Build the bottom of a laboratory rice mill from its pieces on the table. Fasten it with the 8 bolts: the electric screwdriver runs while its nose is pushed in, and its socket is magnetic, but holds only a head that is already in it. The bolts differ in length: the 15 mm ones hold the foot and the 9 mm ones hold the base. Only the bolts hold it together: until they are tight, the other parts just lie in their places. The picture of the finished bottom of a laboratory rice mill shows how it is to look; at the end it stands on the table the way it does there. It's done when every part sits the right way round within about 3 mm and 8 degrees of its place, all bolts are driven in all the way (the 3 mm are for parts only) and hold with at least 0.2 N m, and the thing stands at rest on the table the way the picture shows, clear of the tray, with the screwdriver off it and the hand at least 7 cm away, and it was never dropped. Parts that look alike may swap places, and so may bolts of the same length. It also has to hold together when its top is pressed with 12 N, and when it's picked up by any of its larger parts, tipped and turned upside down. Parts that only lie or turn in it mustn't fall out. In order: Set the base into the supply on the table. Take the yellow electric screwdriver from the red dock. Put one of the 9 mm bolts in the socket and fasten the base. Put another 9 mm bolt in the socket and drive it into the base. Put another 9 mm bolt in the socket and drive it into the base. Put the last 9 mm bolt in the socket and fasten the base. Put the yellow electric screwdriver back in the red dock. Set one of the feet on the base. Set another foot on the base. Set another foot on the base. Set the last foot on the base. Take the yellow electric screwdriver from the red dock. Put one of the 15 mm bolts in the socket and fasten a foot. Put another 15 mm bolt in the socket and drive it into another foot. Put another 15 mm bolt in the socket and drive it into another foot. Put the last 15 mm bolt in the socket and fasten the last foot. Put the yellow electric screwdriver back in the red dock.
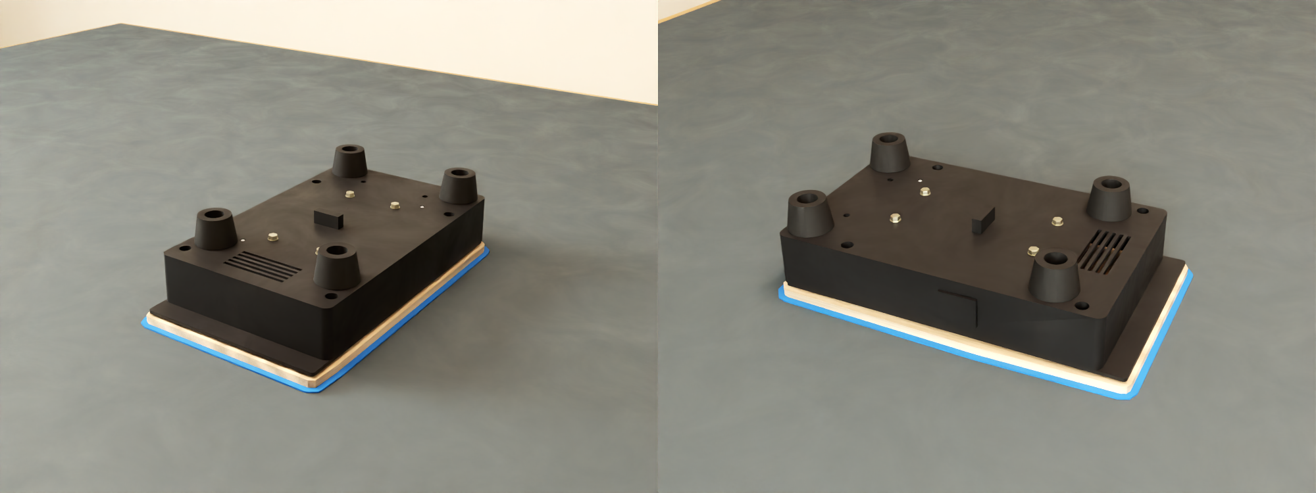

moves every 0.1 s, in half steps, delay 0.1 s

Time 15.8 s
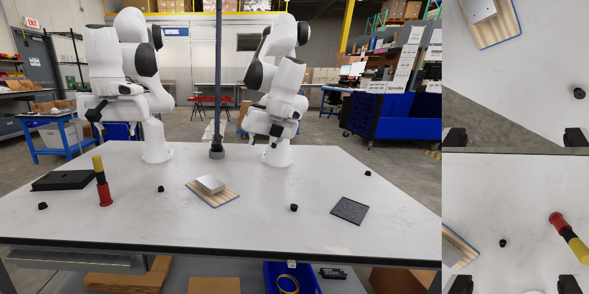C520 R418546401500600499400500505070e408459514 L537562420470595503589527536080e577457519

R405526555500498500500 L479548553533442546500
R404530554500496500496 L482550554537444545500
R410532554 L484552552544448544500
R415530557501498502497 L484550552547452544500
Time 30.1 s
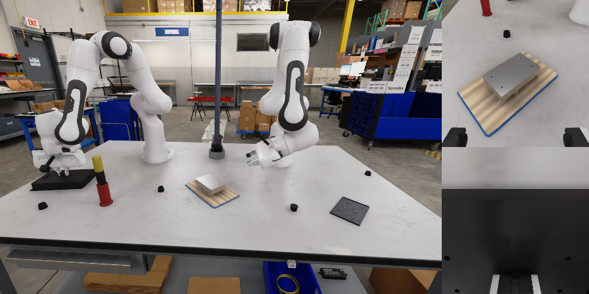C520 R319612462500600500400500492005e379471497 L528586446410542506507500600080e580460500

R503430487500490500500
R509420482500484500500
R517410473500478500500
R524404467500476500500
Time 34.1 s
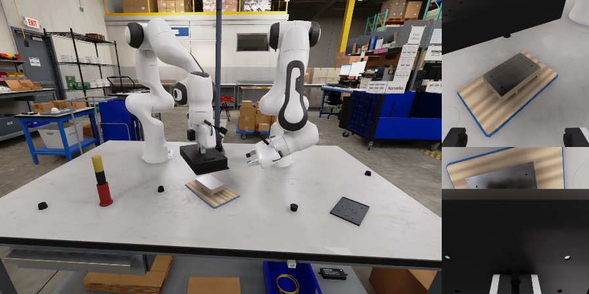C520 R483576438499600500544500410005e420461515 L528586446410542506507500600080e580460500

R526588531500478497500
R518580524499482498500
R510570515499488498500
R504564507500494500500
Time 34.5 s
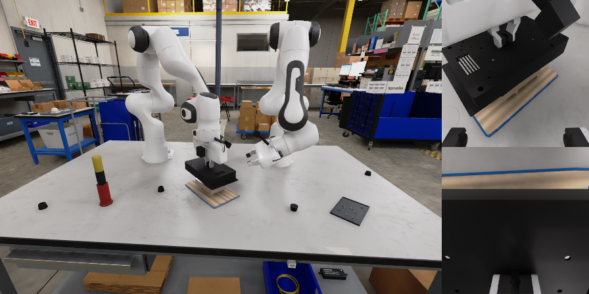C520 R489594444500600500559500419005e427466505 L528586446410542506507500600080e580460500

R500556503500498500500
R500544500
R500530500
R499518498
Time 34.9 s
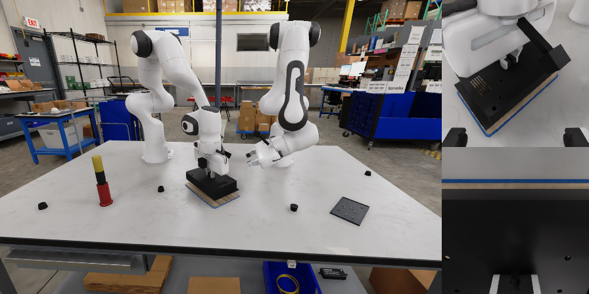C520 R490606445500600500561501421005e431471497 L528586446410542506507500600080e580460500

R499508498
hold
R500500500
hold
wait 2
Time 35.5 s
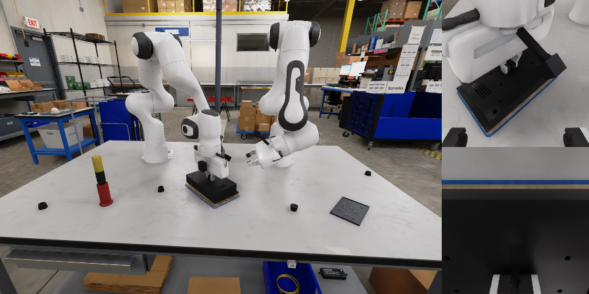C520 R490608445500600500561500421005e432472496 L528586446410542506507500600080e580460500

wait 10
R500502500
R500506500
R500508500
R499506498
R499504498
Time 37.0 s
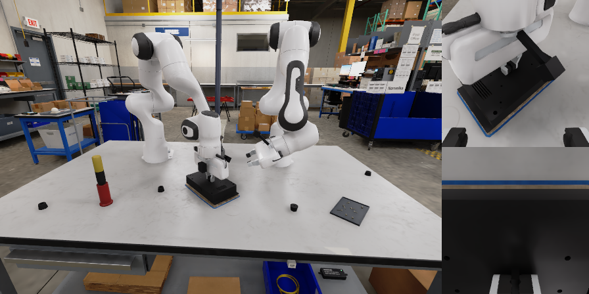C520 R490610445500600500561500421005e433473495 L528586446410542506507500600080e580460500

R498504501
hold
R501504502
R500506500
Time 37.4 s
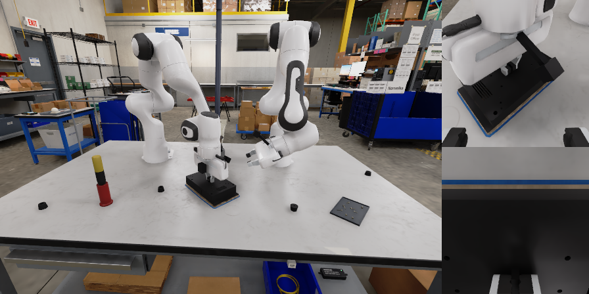C520 R490610445500600500561500421005e433473494 L528586446410542506507500600080e580460500

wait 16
R500504500
R500502500
R500500500
hold
R500502503
hold
hold
hold
R500502500
R500504500
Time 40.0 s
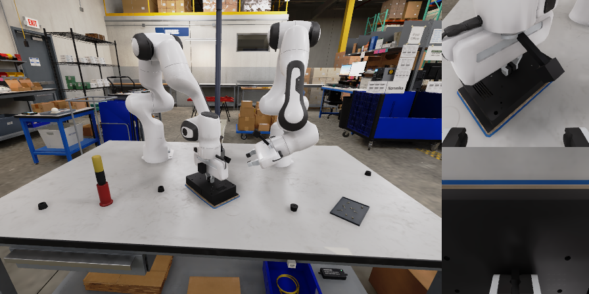C520 R490611445500600500561500421005e433473494 L528586446410542506507500600080e580460500

hold
hold
R501500502
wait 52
R501502502500500500531
hold
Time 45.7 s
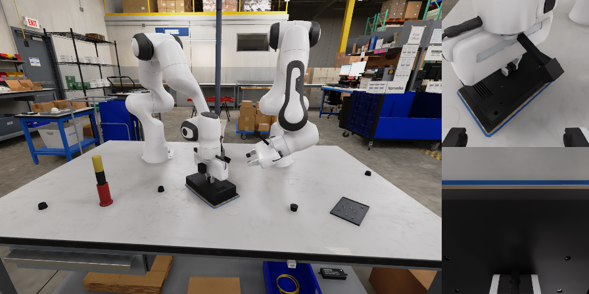C520 R490611445500600500561500421005e433473494 L528586446410542506507500600080e580460500

hold
hold
hold
hold
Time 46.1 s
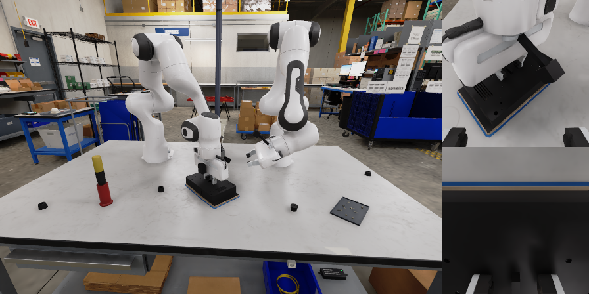C520 R490611445500600500561500421036e433473494 L528586446410542506507500600080e580460500

L503500500
L513502500497502497500
R500496500 L526502497495504494494
R500492500 L539500491490506488500
R499484498 L554502484486506483487
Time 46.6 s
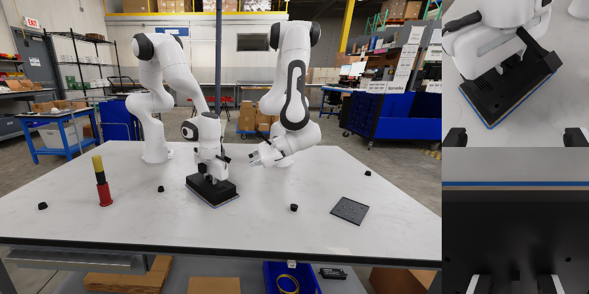C520 R490611445500600500561500421036e433473494 L532586445411545507509503600080e581460501

R497470497 L572506477482508476500
R492456494500504500500 L585508471480512473492
R481444493500508500500 L594508463479516468500
R464438494500514500504 L600510461479516468492
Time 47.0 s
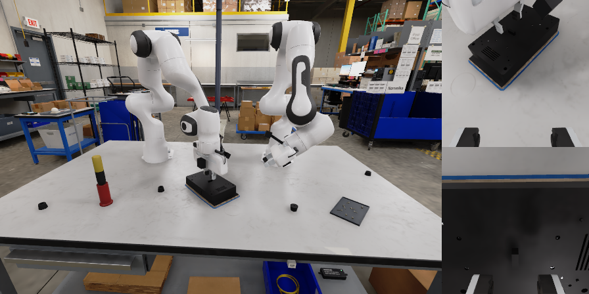C520 R488604444500600500560500420036e430470498 L548587440421561506518514597059e583459505

R445434491500518500500 L600510461479518468500
R430438488501524502500 L597510464480518467493
R416448484501528502500 L596508465482518466500
R408458480500528500500 L596506465482520466492
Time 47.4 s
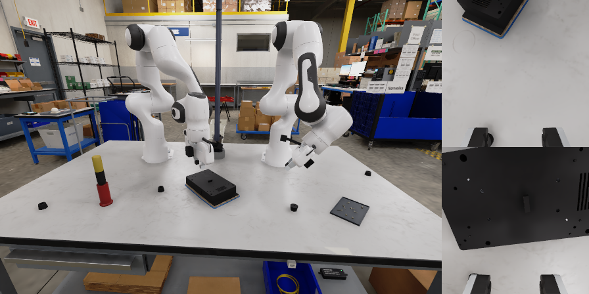C520 R476590442500600500548500412040e422463509 L568589432437578505535522591044e585459504

R400462477500530500500 L599506462485522466500
R397464476501530502500 L599506459485522466492
R394466476501530502500 L597508461485522466500
R396468478501528502504 L595510460488522466492
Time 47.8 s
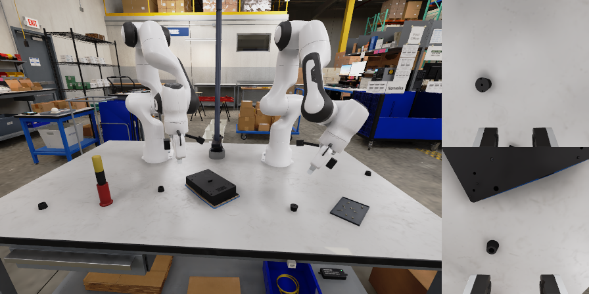C520 R455582438500600500528500404040e414459519 L589591424458591503554522581028e588459502

R396468478501530502500 L596512459489524465500
R397470476500530500500 L593516459490524466493
R397470473500530500500 L587520461492522468500
R400472474501528502500 L577524465493520470496
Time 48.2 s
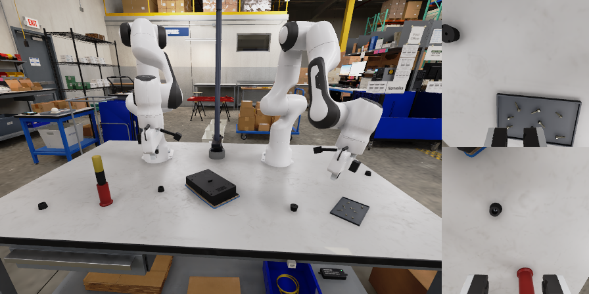C520 R434576433501600500507500400044e409457526 L609593416481598502571513569013e591461496

R399472475501530502500 L567524471494518474500
R397474476500530503500 L550520476496514480500
R396474478498530501500 L534514485498508486500
R400472479500528500500 L518510493499506493500
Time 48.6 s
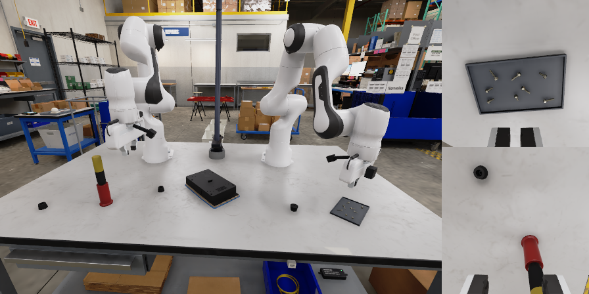C520 R412570428500600500485500401044e405457529 L622597410497600500580502560008e594464488

R401470478500528500500 L507506496499502496500
R410474479501526502504
R423480483500522503500
R440486487498516501500
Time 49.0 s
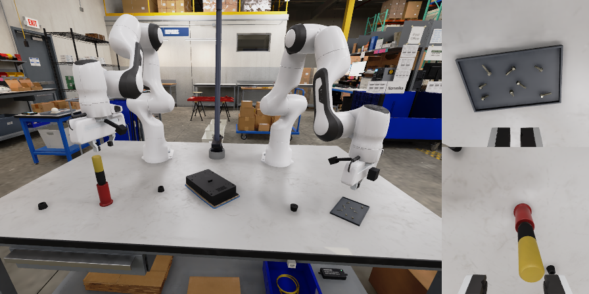C520 R392564424501600500466500406048e403457528 L623599410500600500581500559008e594465486

R461492491500510500500
R478496495501506502500
hold
R499500498498502501500
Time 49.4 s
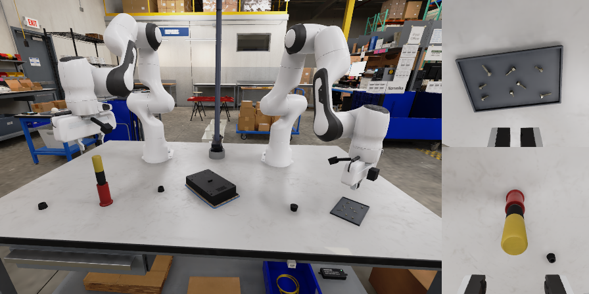C520 R385563422500600500459500409048e402457527 L623599410500600500581500559008e594465486

R502500499500500500503
R500500500500500500500
R500500500500500500495
hold
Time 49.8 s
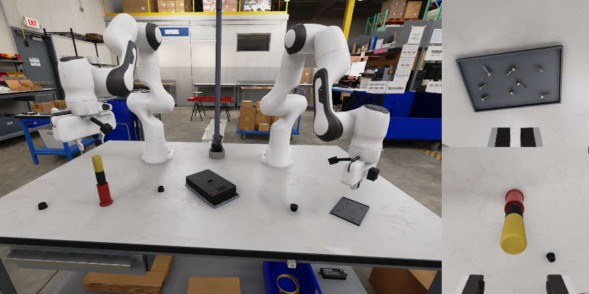C520 R385563422500600500459500409051e402457527 L623599410500600500581500559008e594465486

hold
hold
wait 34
L502502499
R502504499 L505508496500496500500
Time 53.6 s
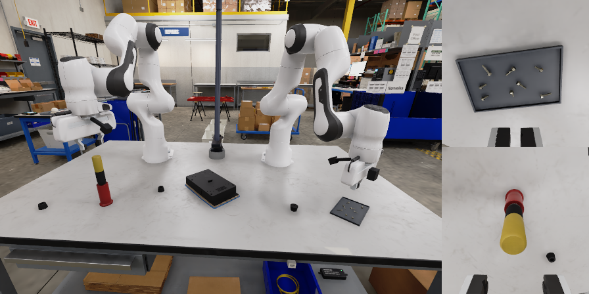C520 R385563422500600500459500409045e402457527 L623599410500600500581500559008e594465486

R503512500 L506516492500490500500
R505524503 L512534483500482500500
R505532503 L515548474500476500503
R506540501 L518560475500474500503
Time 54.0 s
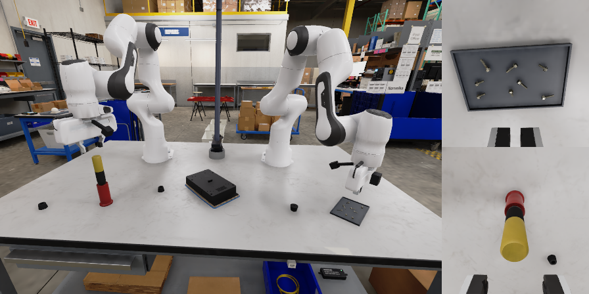C520 R385566422500600500459500409045e402457526 L625604407500600500575500566008e595468482

R504542499 L518556477500476500503
R504544499 L511544485500482500497
R502544499 L505528491499488498500
R500540500 L500514497
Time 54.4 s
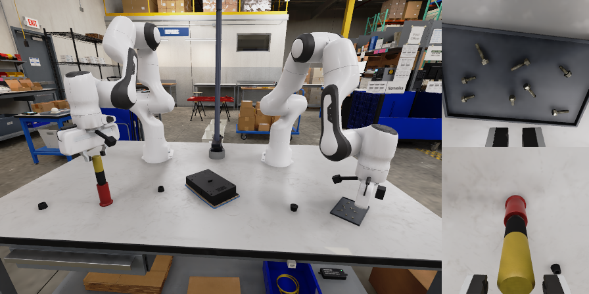C520 R386575422500600500459500409045e402458520 L628614403500600501564500577008e597475471

R498532501 L500506500
R498522501
R500514500
hold
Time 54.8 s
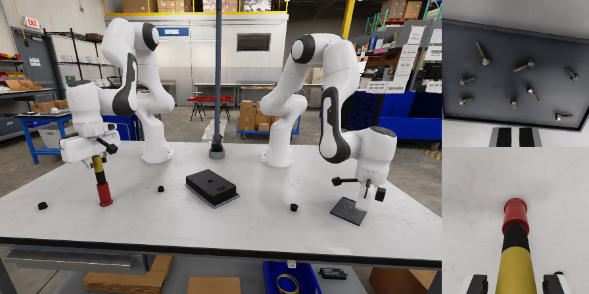C520 R386581422500600500459500409045e402459515 L628615403500600500563500578006e597477469

R500502500
R500500500500500500460
R500500500500500500460
R500500500500500500460
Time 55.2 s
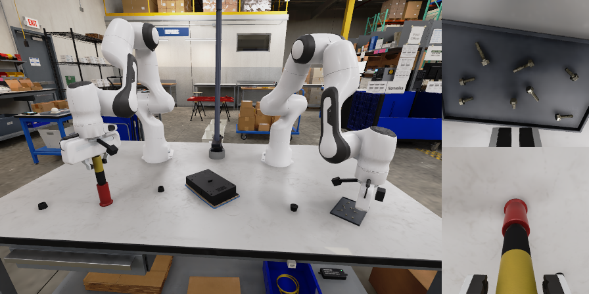C520 R386582422500600500459500409043e402460514 L628615403500600500563500578006e597477469

R500500500500500500464
hold
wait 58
L500502500
L498506501500498500500
